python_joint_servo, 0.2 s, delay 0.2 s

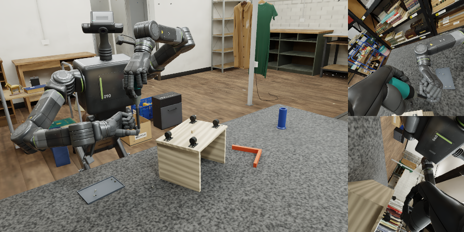R joints 65 40 -46 81 -41 79 26, 523 -88 211, 40 89 -22, -91 41 2, 0, tips 18 40 107, 19 52 108, 7 45 63, -10 43 56, -22 42 51. L joints 127 9 -94 72 110 -64 12, 526 -98 352, -1 1 -100, -60 80 1, 29, tips 15 -20 124, 24 -64 126, 6 -64 125, -10 -43 56, -22 -42 51. Torso joints 211. Base. Camera 1336 -492 600, -77 53 -35, 57 82 -4
right.servo_j([1.127, 0.700, -0.811, 1.422, -0.716, 1.376, 0.459])
right.gripper.move(0.000)
right.move_thumb(0.018, 0.040, 0.107)
right.move_index(0.019, 0.052, 0.108)
right.move_middle(0.007, 0.045, 0.063)
right.move_ring(-0.010, 0.043, 0.056)
right.move_little(-0.022, 0.042, 0.051)
left.servo_j([2.220, 0.156, -1.641, 1.256, 1.928, -1.114, 0.213])
left.gripper.move(0.029)
left.move_thumb(0.015, -0.020, 0.124)
left.move_index(0.024, -0.064, 0.126)
left.move_middle(0.006, -0.064, 0.125)
left.move_ring(-0.010, -0.043, 0.056)
left.move_little(-0.022, -0.042, 0.051)
torso.move(0.211)
base.move(0.000, 0.000, 0.000)

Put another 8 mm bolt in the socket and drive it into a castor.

right.servo_j([1.122, 0.699, -0.812, 1.417, -0.716, 1.378, 0.453])
right.move_thumb(0.018, 0.052, 0.101)
right.move_index(0.022, 0.037, 0.096)
right.move_little(-0.021, 0.042, 0.052)
left.servo_j([2.222, 0.151, -1.642, 1.246, 1.935, -1.120, 0.207])
left.gripper.move(0.014)
left.move_thumb(0.017, -0.047, 0.117)
left.move_index(0.022, -0.050, 0.121)
left.move_middle(0.006, -0.055, 0.122)
left.move_little(-0.021, -0.041, 0.051)
torso.move(0.214)
